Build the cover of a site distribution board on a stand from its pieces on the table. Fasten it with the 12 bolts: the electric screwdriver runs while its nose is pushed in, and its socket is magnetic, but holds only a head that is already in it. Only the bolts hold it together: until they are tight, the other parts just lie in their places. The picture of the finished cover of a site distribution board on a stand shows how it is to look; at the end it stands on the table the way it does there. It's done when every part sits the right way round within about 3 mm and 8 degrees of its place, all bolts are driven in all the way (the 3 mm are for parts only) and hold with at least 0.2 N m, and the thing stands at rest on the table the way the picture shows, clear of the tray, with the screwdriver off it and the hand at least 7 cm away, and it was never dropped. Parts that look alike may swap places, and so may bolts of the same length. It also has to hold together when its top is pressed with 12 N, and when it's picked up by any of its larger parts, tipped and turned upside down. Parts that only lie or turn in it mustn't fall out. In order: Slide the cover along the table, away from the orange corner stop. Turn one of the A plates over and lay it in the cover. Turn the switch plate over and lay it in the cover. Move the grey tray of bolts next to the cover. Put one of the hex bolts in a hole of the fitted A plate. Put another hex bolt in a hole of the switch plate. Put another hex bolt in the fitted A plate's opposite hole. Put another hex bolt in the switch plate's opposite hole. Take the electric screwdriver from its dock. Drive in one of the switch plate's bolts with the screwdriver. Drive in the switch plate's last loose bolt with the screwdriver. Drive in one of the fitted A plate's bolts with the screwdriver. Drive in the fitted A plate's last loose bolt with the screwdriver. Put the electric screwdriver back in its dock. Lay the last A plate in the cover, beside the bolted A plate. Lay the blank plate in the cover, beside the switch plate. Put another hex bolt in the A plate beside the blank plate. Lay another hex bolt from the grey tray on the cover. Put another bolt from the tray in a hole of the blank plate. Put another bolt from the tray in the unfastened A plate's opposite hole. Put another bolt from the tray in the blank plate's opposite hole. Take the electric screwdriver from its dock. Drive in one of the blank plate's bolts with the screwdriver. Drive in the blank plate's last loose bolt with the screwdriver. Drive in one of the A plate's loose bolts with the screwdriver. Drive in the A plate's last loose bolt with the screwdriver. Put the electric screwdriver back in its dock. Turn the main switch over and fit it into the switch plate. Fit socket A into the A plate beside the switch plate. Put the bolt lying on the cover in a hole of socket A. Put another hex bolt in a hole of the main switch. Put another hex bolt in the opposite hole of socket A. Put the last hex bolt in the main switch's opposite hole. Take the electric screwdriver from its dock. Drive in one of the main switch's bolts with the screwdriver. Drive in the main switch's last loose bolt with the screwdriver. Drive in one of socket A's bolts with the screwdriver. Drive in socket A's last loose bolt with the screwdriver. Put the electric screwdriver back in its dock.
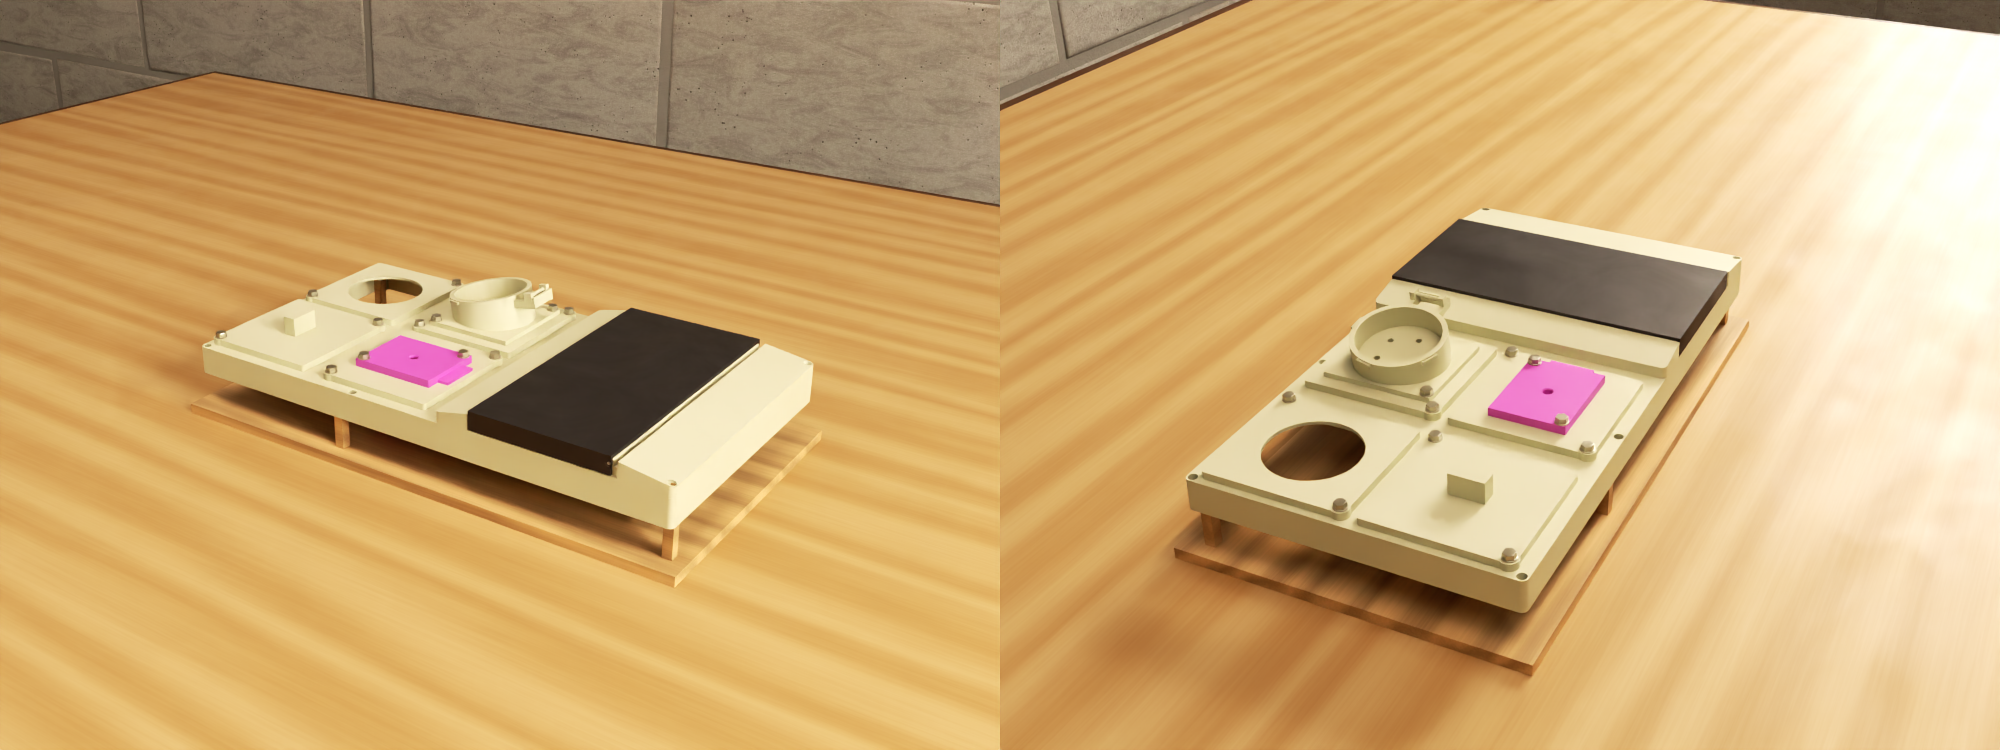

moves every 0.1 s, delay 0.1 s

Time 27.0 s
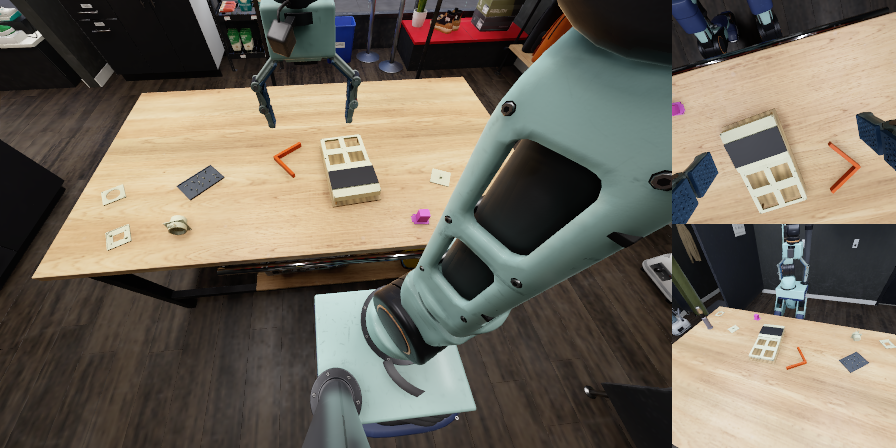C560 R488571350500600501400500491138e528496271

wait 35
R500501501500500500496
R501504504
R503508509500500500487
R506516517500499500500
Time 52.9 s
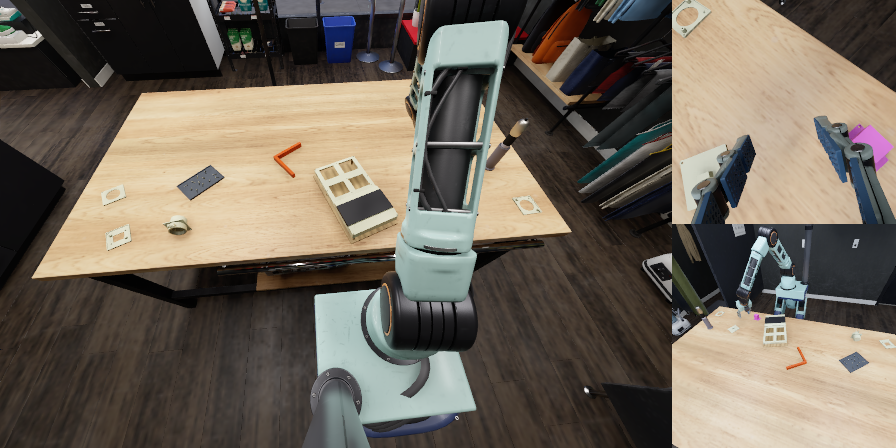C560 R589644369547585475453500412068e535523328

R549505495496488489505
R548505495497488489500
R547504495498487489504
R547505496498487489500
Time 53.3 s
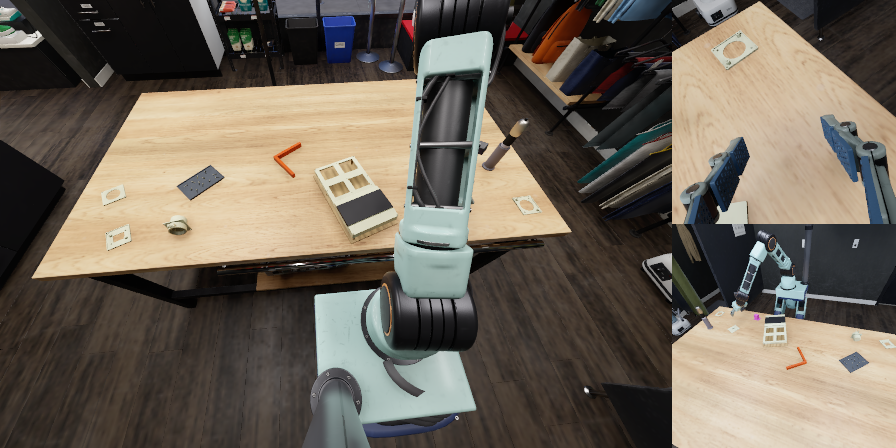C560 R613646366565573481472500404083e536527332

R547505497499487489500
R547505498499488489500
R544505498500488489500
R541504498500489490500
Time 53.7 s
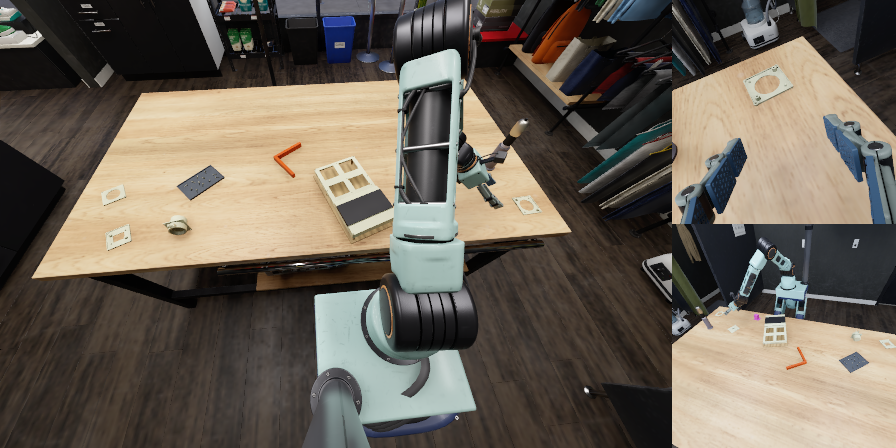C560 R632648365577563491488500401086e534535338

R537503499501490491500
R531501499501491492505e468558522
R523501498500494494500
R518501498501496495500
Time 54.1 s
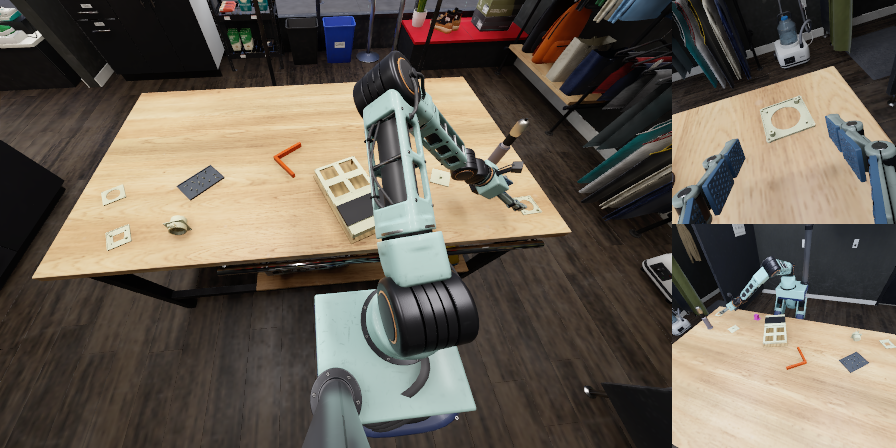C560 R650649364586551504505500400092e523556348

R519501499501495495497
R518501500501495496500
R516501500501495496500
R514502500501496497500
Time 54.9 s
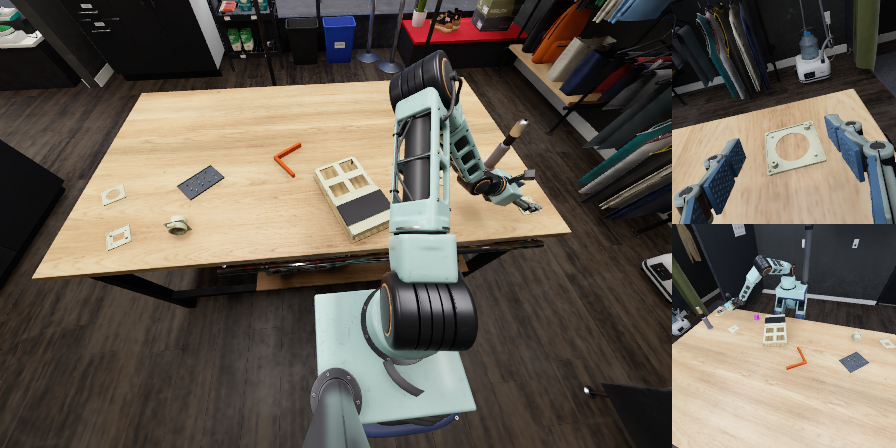C560 R661650364589543513514501401088e539555348

hold
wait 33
R501502500
R502505500
R504509499
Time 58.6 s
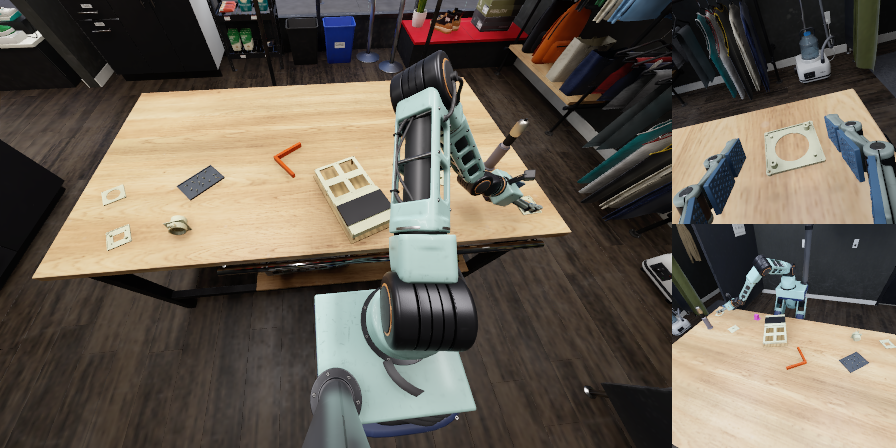C560 R661651364589543513514501401088e539555348

R505514499500499500500
R505517499
R503515500
R502512499
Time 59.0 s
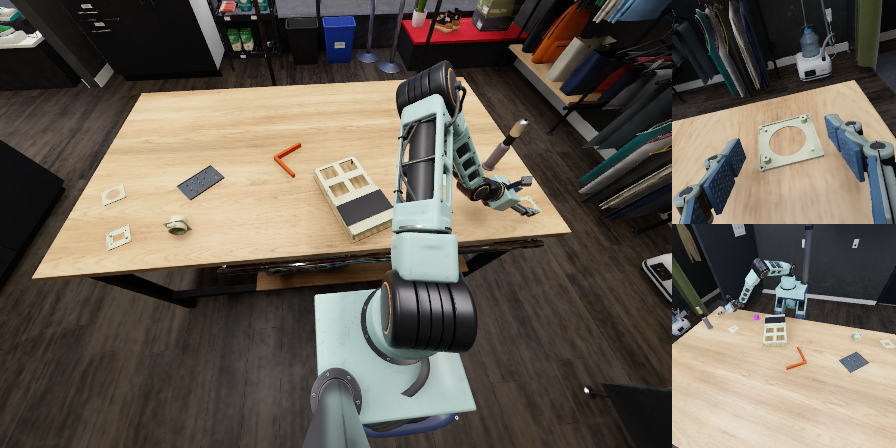C560 R663657364589543514515501401088e543559349

R500510500
R500507501
R500503500
hold
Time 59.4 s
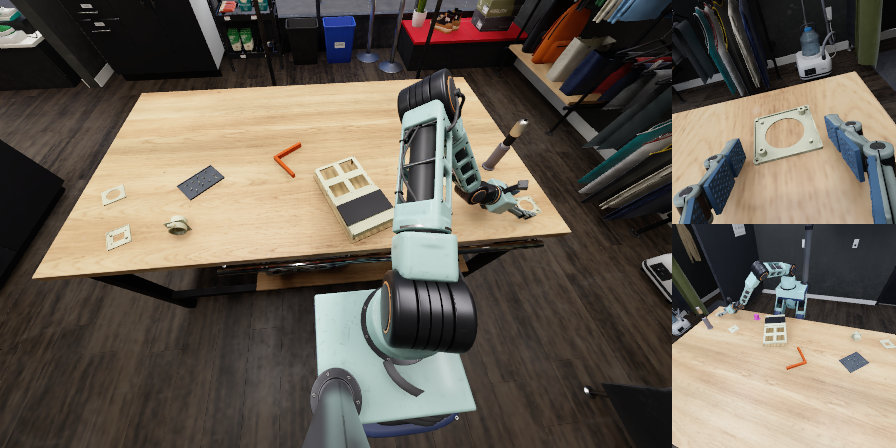C560 R664661364589543514515501401088e544563350

hold
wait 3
R500501500
R500502500
R500502500
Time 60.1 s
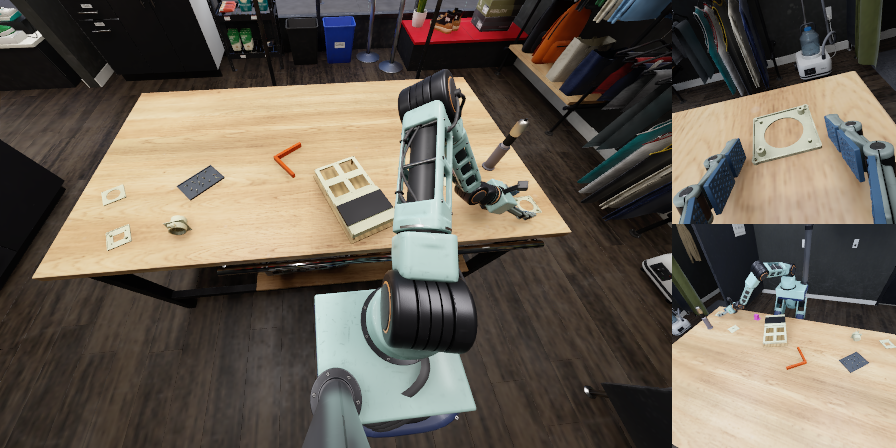C560 R664661364589543514515501401088e544563350

R500502500
R500502501
R500503501
hold
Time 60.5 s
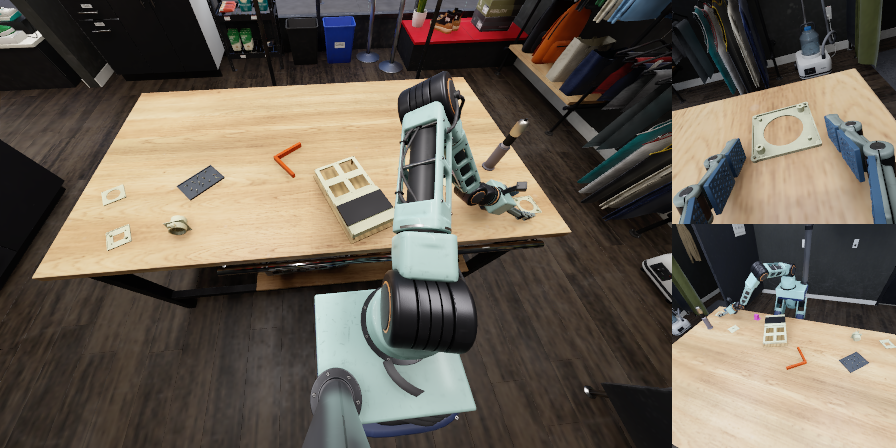C560 R664662364589543514515501401088e545564350

R500500500
hold
hold
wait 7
R500500500500500500478
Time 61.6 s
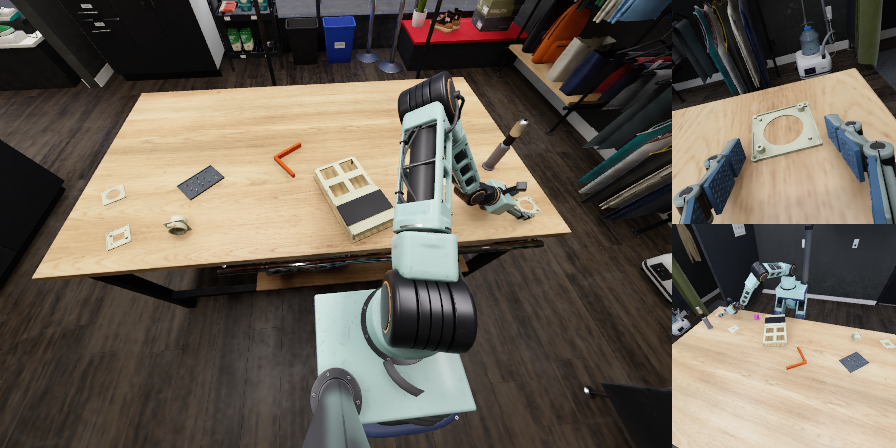C560 R664662364589543514515501401088e545564350

hold
hold
R500500499
hold
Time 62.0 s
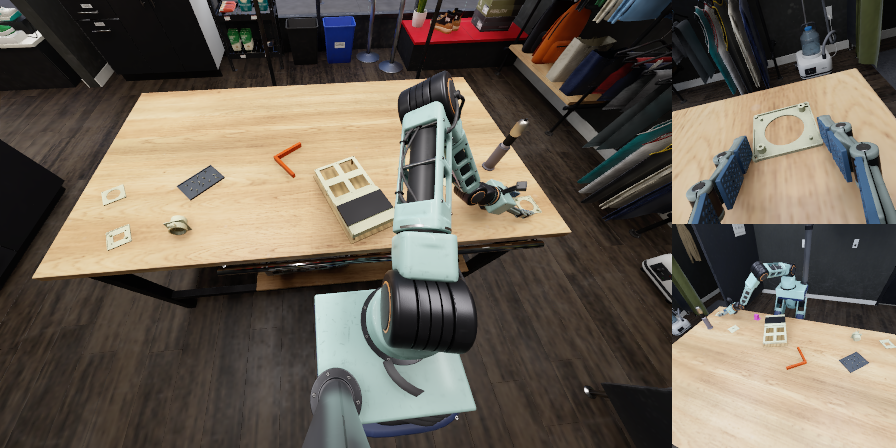C560 R664662364589543514515501401074e545564350

R500500500500500500492
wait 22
R500499500
R500496500
R500492500
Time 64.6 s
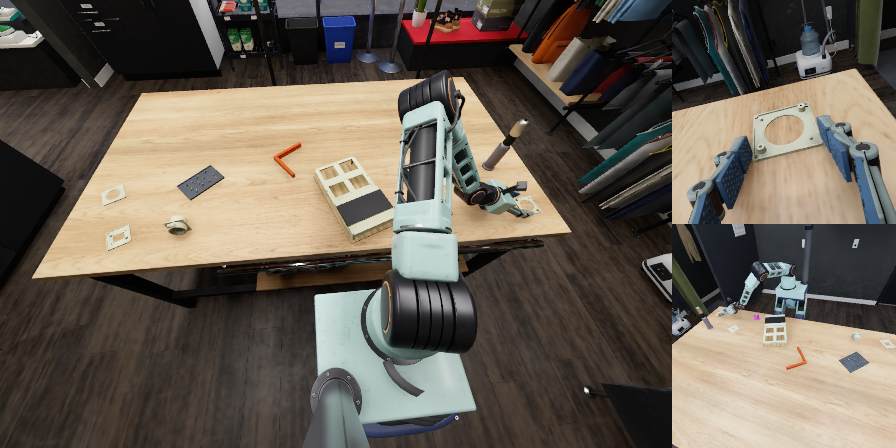C560 R664661364589543514515501401073e544563350

R497486500500503501500
R494485499499505503500
R491489500499507504500e472504503
R491494500500508503500
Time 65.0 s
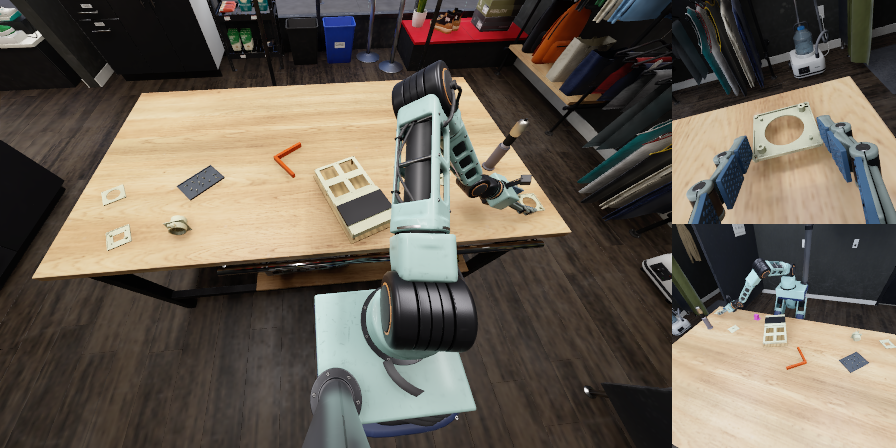C560 R662656363588546509510501401073e541559350

R490495500500508502500e468517505
R489496502500506503500e478508502
R490497505501505504500
R488497503501508504500
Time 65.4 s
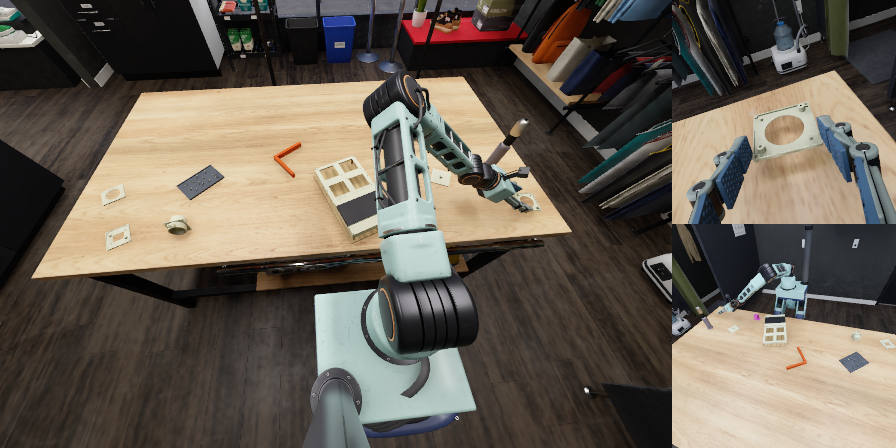C560 R657654364586550501500501400073e529564351

R481495501501515508500
R472493503501520512500
R465490504502524514500
R460489504504527515500
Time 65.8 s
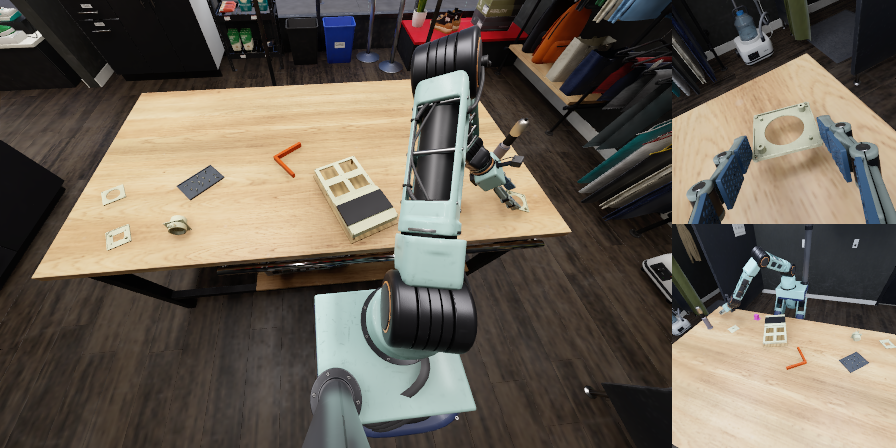C560 R647651365578561482476502403073e543545344

R458489505506527515500
R458490505508528514500
R459490506509528513500
R460490507509527512500
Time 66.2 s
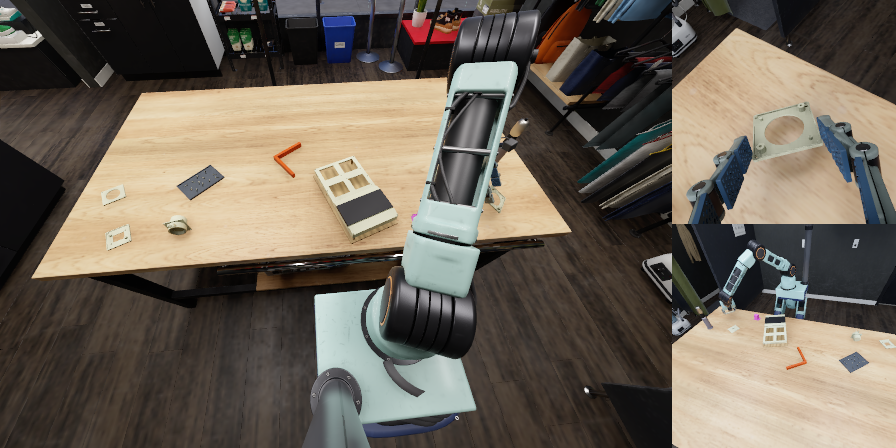C560 R631647367555576464443502418073e553538337

R459489508511528511500
R459490508512528509500
R460490508513528508500
R461490506513528507500
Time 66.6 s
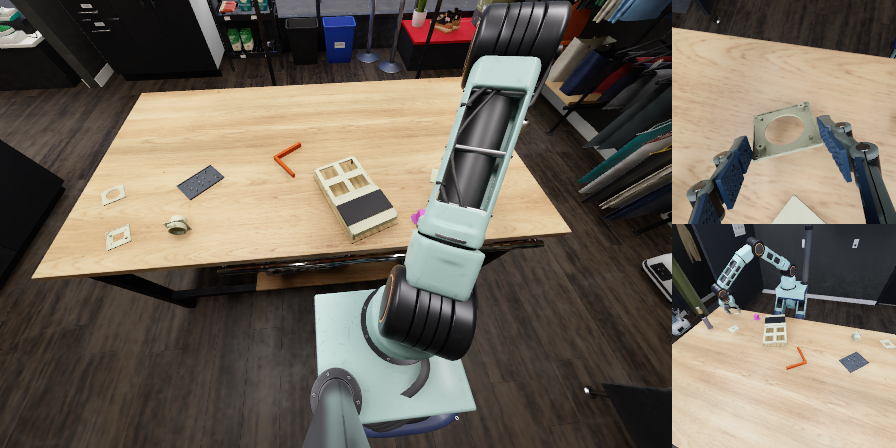C560 R610642372523590462413502451073e556534334

R462489505514528506500
R462488506514528504500
R461488507514528502500
R460488508515528501500
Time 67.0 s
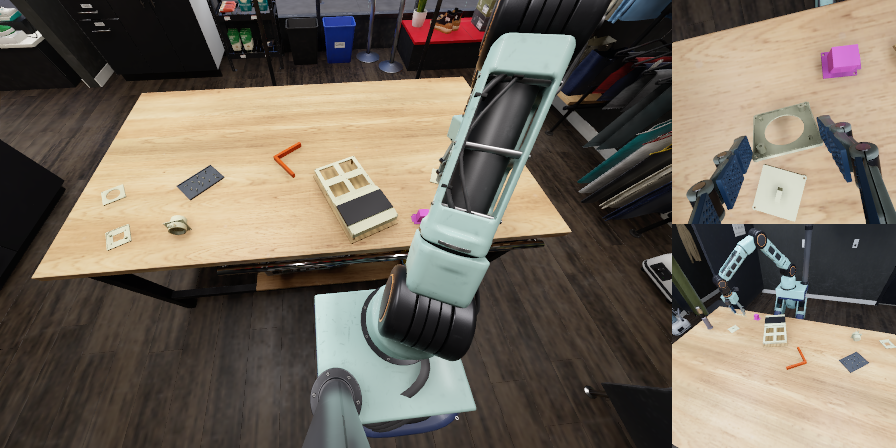C560 R593637375504597477400501491073e555525326

R461487508515524500500
R463485508514518499500
R462483508512505499500
R460479507511491499500
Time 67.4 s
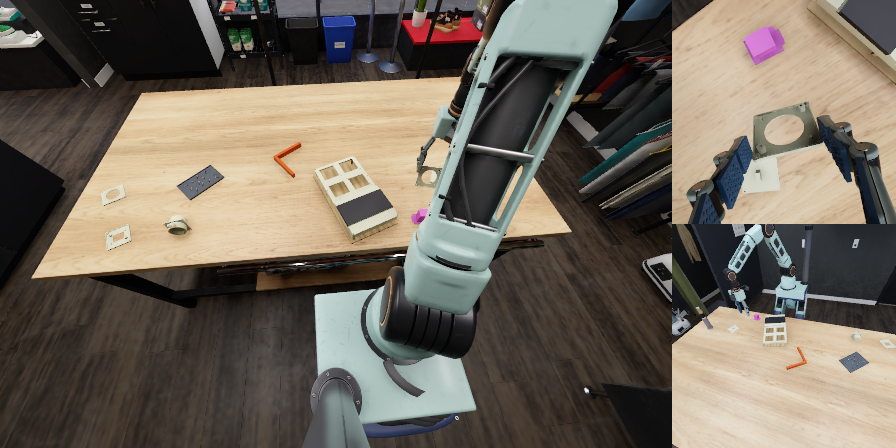C560 R576631379500600499402501522073e546513315

R461477506509479500500
R460476506508472501500
R460480506508470501500
R461484506509469502500
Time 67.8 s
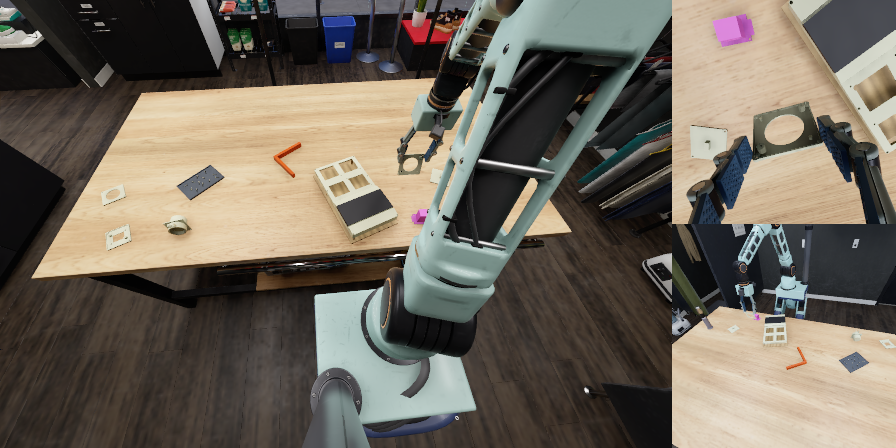C560 R561622381499599511400500495073e540504302

R461491506508469504500
R460496506508469505500
R459499506507469505500
R459500505507470506500
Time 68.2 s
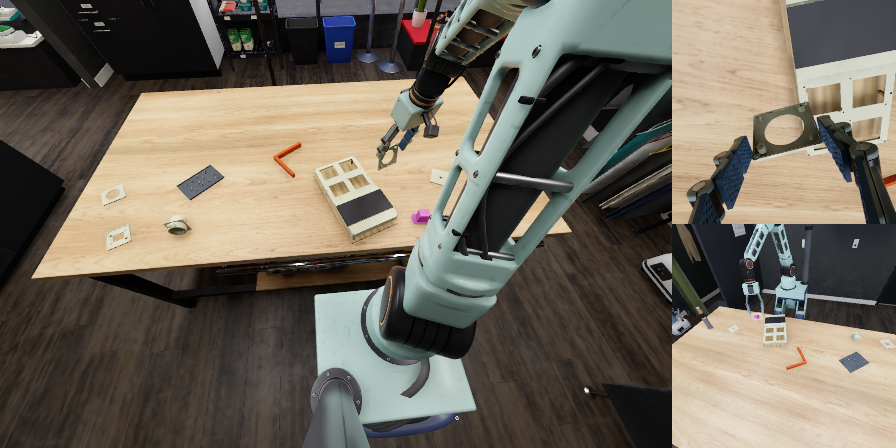C560 R541617384485597521416499445073e540502296

R458500505506469507500
R459500505506469508500
R460500505505469508500
R460501504504469508500
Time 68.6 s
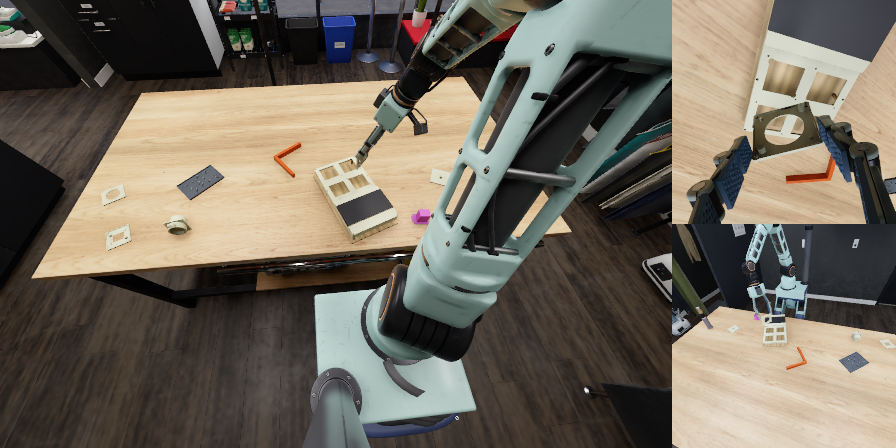C560 R523617386466592518450499413073e543503299

R460506503502469509500
R460511504501470509500
R461518505501471509500
R461524504500471509500
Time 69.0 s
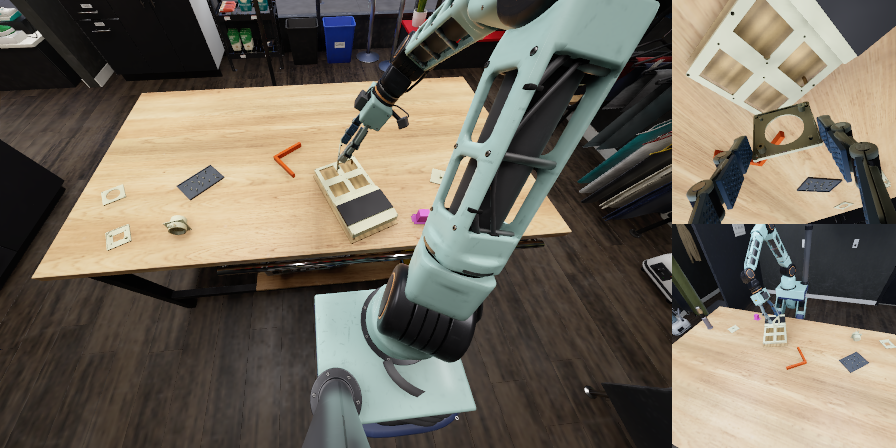C560 R505620387450586501495498400073e548510311

R465529504500474508500
R469533503499477508500
R475532502499481506500
R484527501499487504500
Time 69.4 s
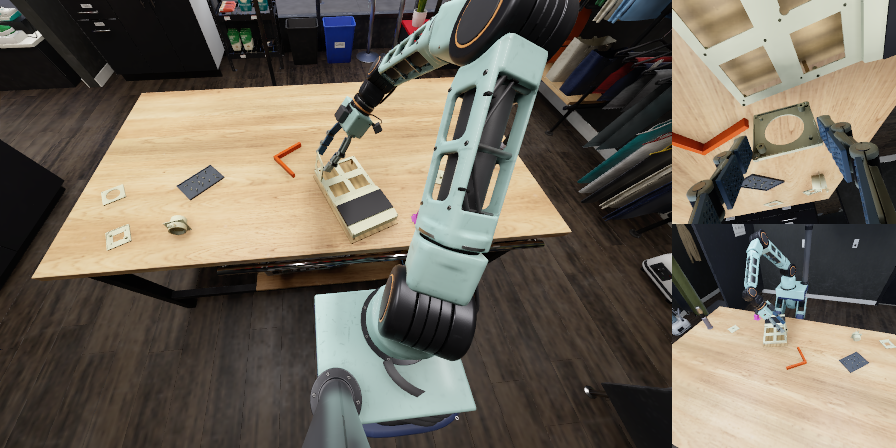C560 R491633388443580478533498406073e550527330

R491520500500493502500
R497511501
R500505500501499500500
hold
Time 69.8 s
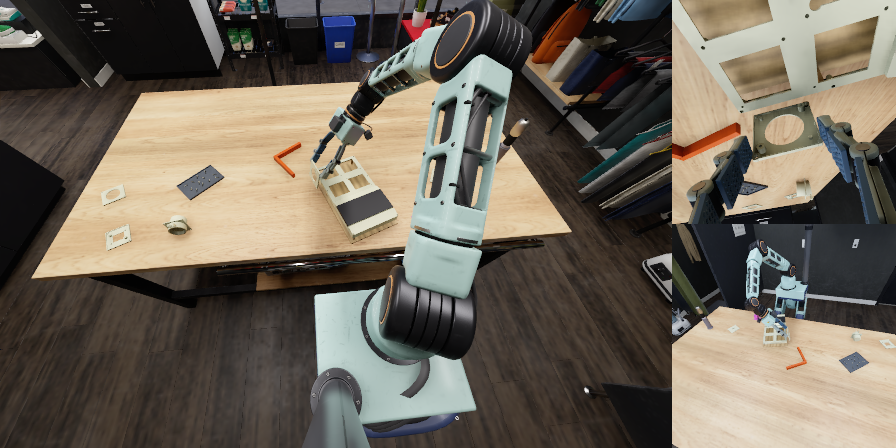C560 R487640388444578473542499409073e549537338

hold
hold
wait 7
R501504501
R503509502
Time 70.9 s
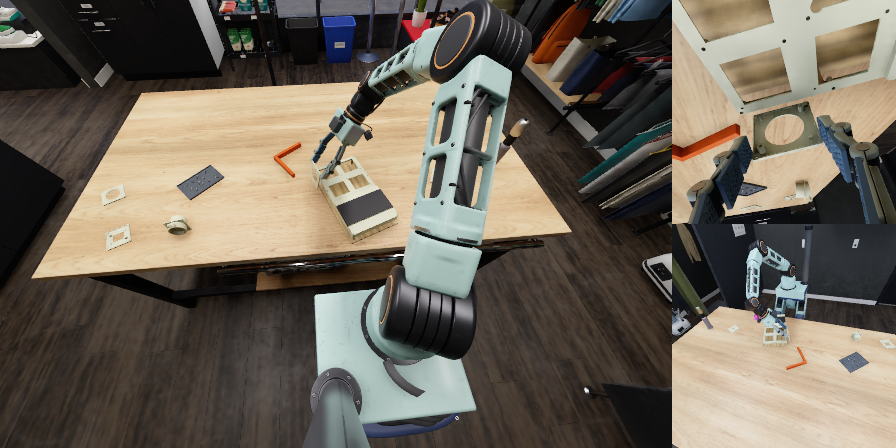C560 R487641388444578473543499410073e549537338

R504513502e499506505
R504513501
R503511501
R502508501
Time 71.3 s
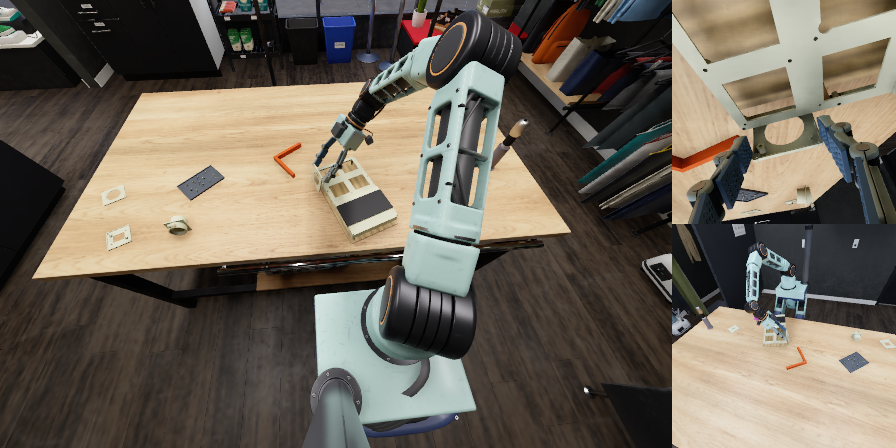C560 R489647389444578473543499410073e549540340

hold
hold
hold
hold
hold
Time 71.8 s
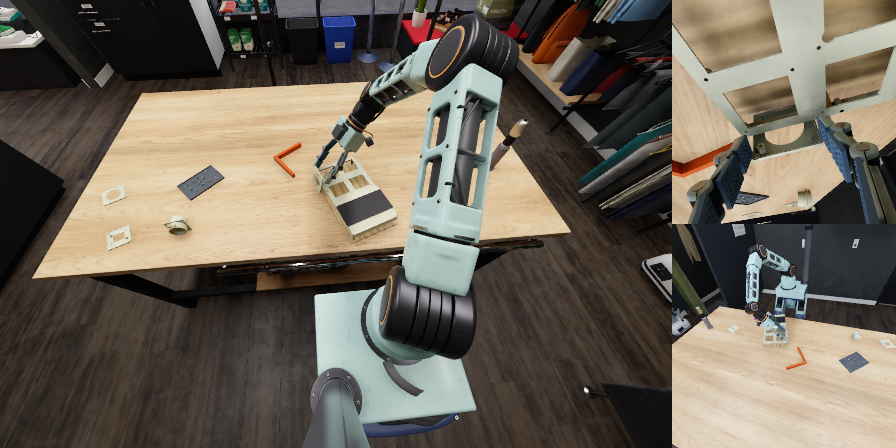C560 R489648389444578473543499410073e549541340

hold
R500501500
R500503500
R500503500
R500503500
R500503500
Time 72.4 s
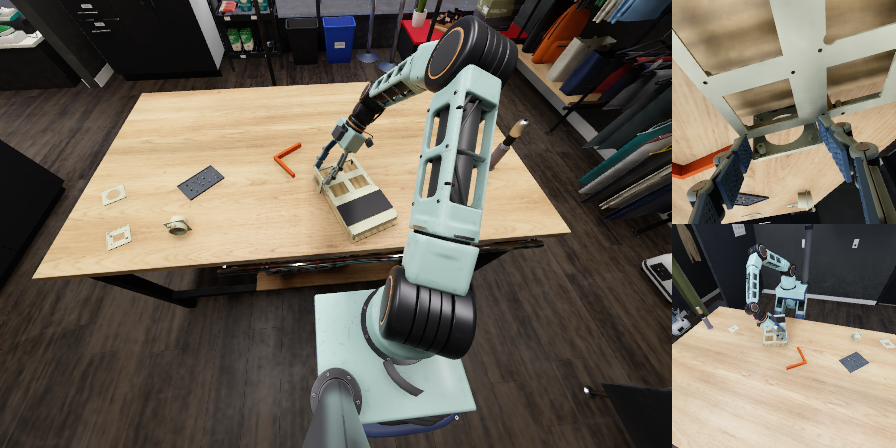C560 R489649389444578473543499410073e549542341

R500500500
hold
hold
hold
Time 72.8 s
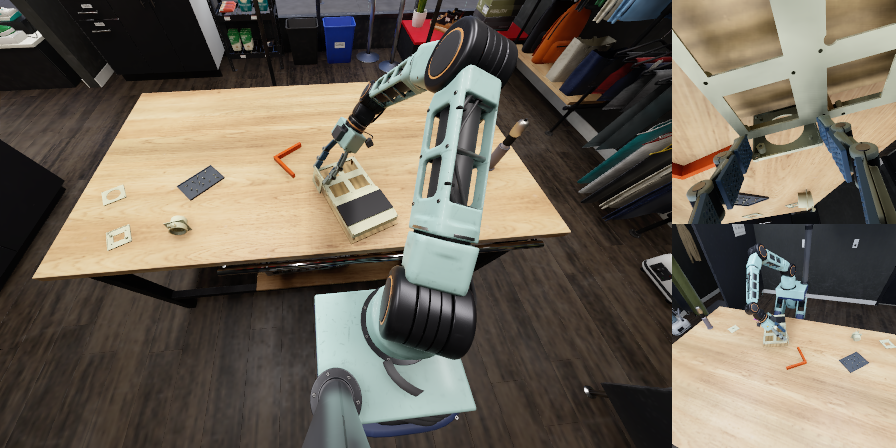C560 R489649389444578473543499410073e549542341

hold
hold
hold
R500500500500500500515
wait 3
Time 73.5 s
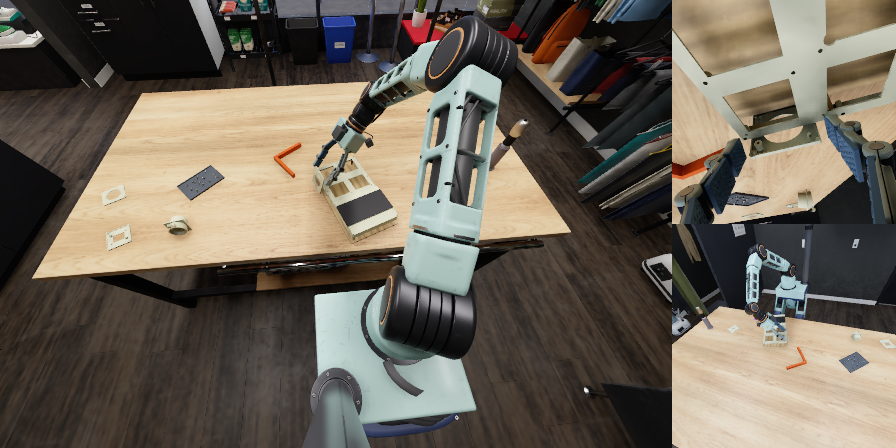C560 R489649389444578473543499410087e549542341

hold
hold
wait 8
R500498500
R500495500
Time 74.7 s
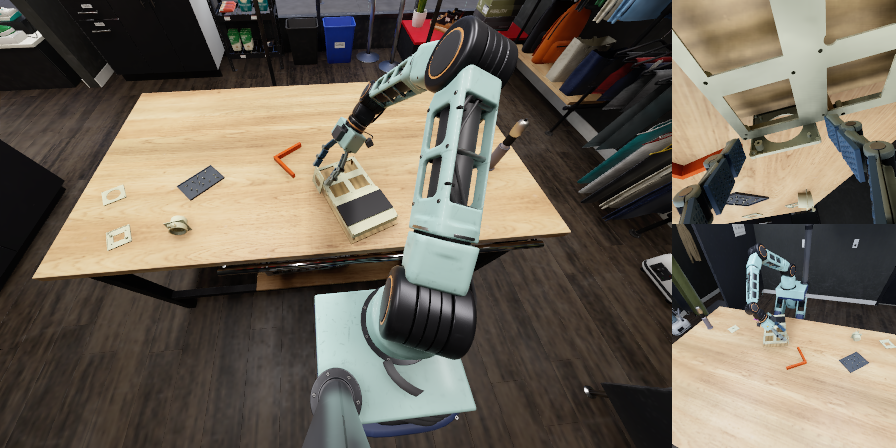C560 R489649389444578473543499410088e549542341

R500490500500500499500
R499485500501500498500
R497482499503500494500
R496483497506499488500
